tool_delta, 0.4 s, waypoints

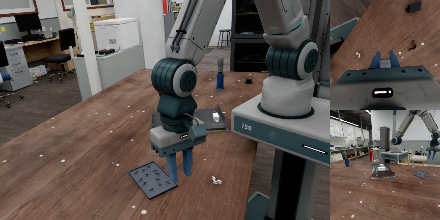R 8 360 462, 0 100 0, -88 0 -48, 26. Base. Camera 497, -3 40 92, 100 7 0

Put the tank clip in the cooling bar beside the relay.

R522496499500500494500 B568494403
